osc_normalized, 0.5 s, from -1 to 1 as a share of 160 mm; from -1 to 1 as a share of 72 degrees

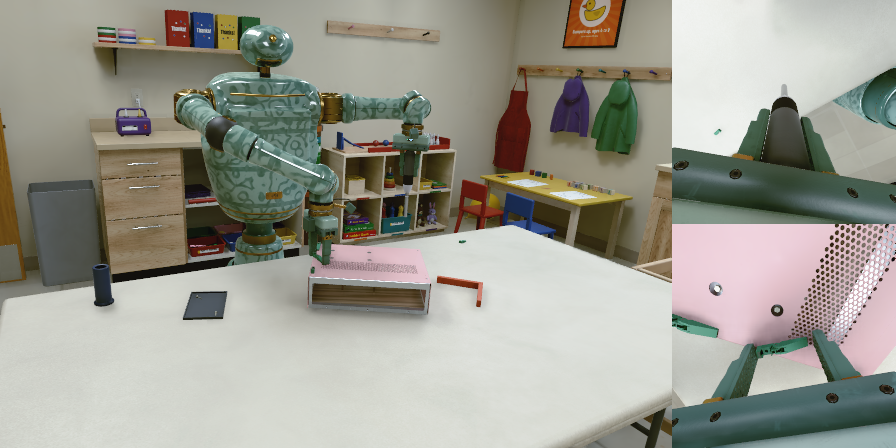R 539 -17 109, 0 0 -100, 100 5 0, 63. L 400 364 292, 1 0 -100, -71 -70 -1, 33. Base. Camera 1685 -591 600, -84 46 -30, 47 88 4

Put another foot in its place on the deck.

[-0.017, -0.007, -0.004, 0.000, 0.000, 0.000, -0.15, 0.000, 0.000, 0.000, 0.000, 0.000, 0.000, 1.00, 0.000, 0.000, 0.000]
